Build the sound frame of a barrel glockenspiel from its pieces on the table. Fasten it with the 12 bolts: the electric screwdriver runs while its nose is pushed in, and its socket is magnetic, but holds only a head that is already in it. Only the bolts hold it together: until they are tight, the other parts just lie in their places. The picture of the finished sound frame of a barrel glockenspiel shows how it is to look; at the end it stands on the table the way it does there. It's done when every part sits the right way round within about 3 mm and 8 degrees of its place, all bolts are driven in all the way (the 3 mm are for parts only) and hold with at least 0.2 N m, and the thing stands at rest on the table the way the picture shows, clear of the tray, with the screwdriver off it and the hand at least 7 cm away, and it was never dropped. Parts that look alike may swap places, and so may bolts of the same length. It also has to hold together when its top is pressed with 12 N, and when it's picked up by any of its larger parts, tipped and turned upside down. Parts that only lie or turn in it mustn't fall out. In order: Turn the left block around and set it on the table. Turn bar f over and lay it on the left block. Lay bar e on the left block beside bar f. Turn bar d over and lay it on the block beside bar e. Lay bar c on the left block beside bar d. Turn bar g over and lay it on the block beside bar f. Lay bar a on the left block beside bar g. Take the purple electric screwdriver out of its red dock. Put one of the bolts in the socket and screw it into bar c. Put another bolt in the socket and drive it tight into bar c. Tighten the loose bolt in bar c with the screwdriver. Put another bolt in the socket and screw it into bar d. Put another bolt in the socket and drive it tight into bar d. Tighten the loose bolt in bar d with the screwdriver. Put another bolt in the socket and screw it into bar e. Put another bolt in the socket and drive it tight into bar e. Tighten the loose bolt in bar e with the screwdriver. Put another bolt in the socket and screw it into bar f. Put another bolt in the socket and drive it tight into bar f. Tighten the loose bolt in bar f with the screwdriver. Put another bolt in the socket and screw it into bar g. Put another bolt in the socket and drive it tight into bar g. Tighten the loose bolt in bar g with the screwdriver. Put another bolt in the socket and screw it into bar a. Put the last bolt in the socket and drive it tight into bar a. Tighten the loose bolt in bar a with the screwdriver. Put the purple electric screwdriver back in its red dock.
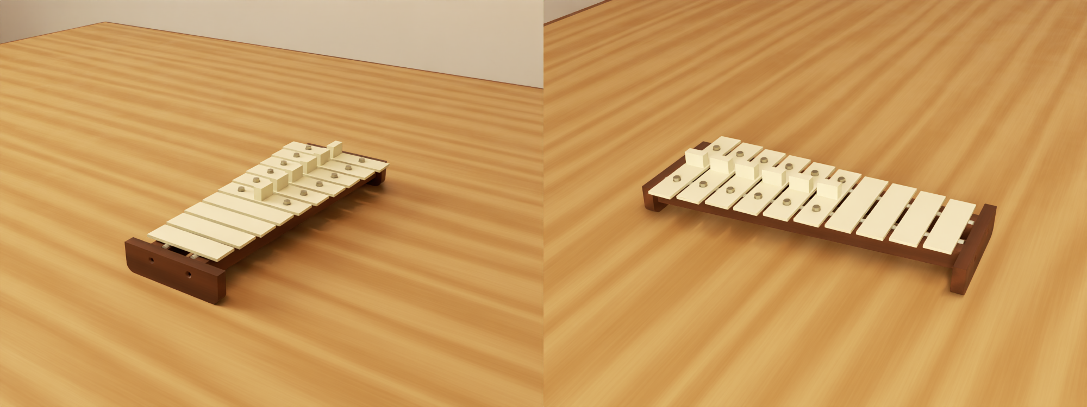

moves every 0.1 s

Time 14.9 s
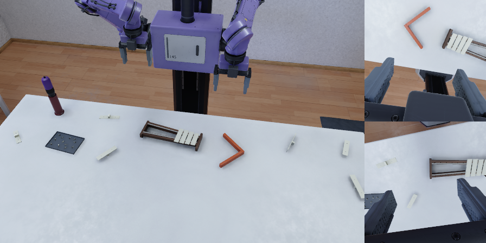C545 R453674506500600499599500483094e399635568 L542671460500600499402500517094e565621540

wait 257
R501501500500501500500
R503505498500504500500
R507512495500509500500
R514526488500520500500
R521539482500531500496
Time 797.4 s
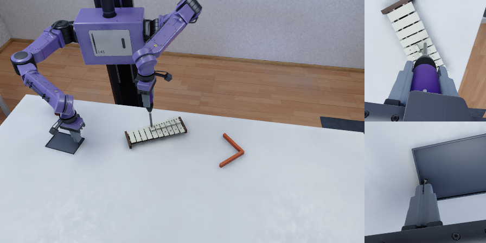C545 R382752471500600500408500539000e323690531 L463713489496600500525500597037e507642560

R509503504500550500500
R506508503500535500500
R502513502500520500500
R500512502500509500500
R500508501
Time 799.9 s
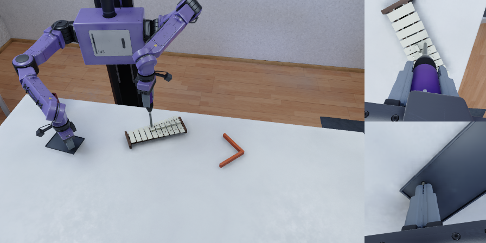C545 R374756464501600500438500578000e323694531 L463713489496600500525501597037e507642560

R500499500
R501498501
R501497501
R501496501500500500509
R500497500
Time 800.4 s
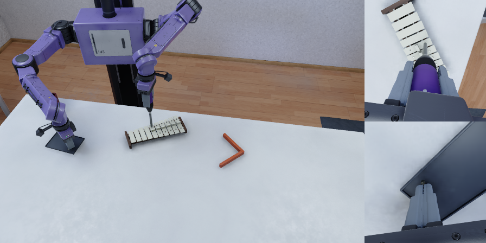C545 R374756464501600500438500578000e323693531 L463713489496600500525500597037e507642560

hold
hold
R500499500
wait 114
R500500500
R501501501
R501503501500499500500
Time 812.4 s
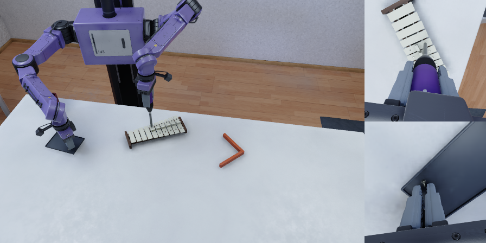C545 R374755464501600500438500578008e323693531 L463713489496600500525500597037e507642560

R501505501 L499499500
R500505501 L499500500
R500505501 L500501500
R500505501 L500501500
R500504501 L502501500
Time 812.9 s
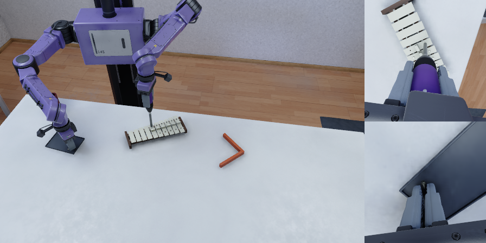C545 R375757464501600500437500578008e323694531 L463713489496600500525500597037e507642560

R500503500 L502501501
L502501502
L500501503
L496501502
R500501500500500500497 L495501499
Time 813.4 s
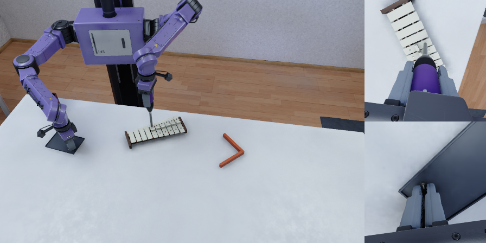C545 R375758465500600500437500578008e323694531 L463713490496600500525501597037e507642560

L497501496
R500501500500500500497 L500501495
L503500497
L504500500
R500501500500500500506 L503500503
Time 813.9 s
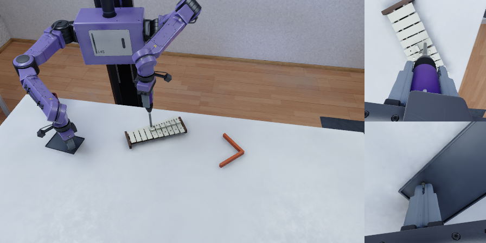C545 R375758465500600500437500578002e323694531 L463713489496600501525500597037e506642559

L500500504
L497500502
L496500499
L498500497
L500500497
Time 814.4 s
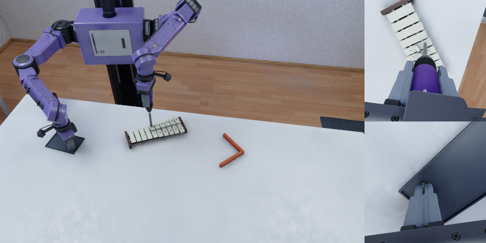C545 R375758465500600500437500578002e323694531 L462713489497600501525500597037e506642560

L502500499
hold
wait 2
L500500500
hold
hold
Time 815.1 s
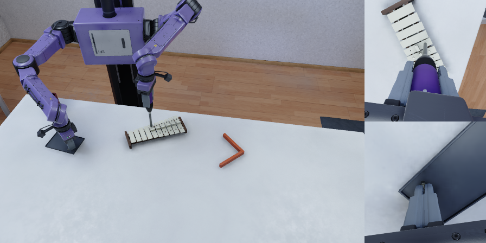C545 R375758465500600500437500578002e323694531 L463713489496600500525501597037e506642560

hold
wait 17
R500500500500500500492 L500500500500500500492
R500496500
R502491501500498499500 L501500500
R508483501500492497500 L502500500
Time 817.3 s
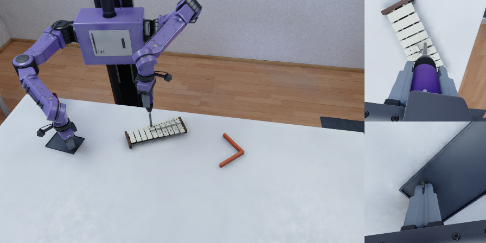C545 R375756465501600500436500577002e323694531 L463713489496600501525501597037e506642560

R519480503499482494500 L503500500
R536482506498467489500
R550488509496454485500 L501500499
R559491509493446482500e510511497 L501500498
R562493509489443481500 Le499500499
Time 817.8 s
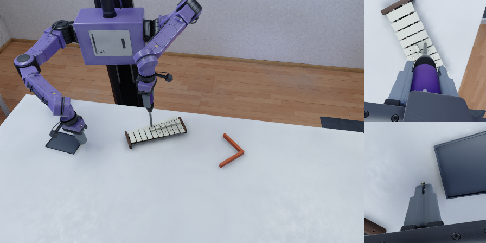C545 R392750468518598501407517532002e325693530 L463713489495600501525500597037e507643560

R564492510485443480500 L499499499
R564491511482443479500 L498500500
R564491512479444479500 L498500501
R563492511476445479500
R564492510472447479500 L499500500
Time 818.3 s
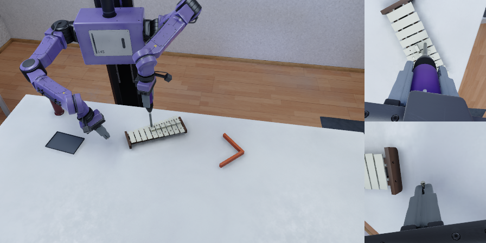C545 R418747473545589501424539449002e331698529 L463713489496600501525500597037e506642560

R564493510469448479500
R565492510466450479500
R562492510465453479500e524524501
R558493509465459481500
R547497507469467483500
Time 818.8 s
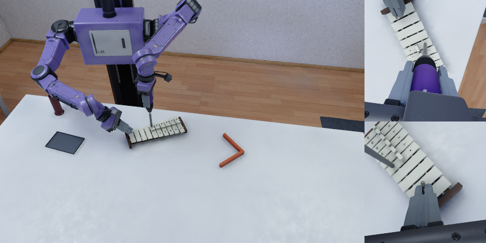C545 R443744477568573501486515402002e340706529 L463713489496600501525500597037e506642559

R532504504478478488500
R517509502487488493500
R507511501
R501510501
R500508500
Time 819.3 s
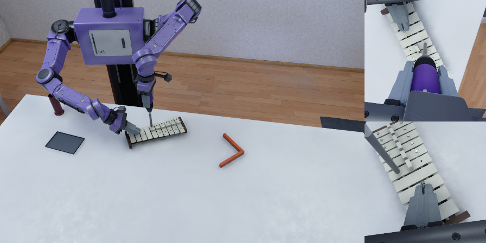C545 R449747477574567501502500400002e344712530 L463713489496600501525500597037e506642559

R499507500
R500506500
R500505500
R500504500
hold
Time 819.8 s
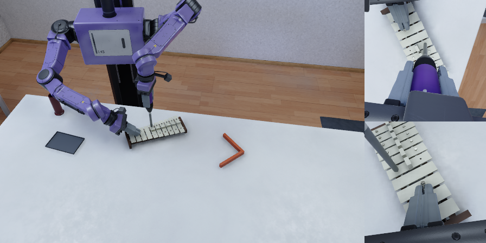C545 R449749477574567501502499400002e344712530 L463713489496600501525500597037e506642559

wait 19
L500501499500500500490
L500503499
L500505499
L500507500
L501507500
hold
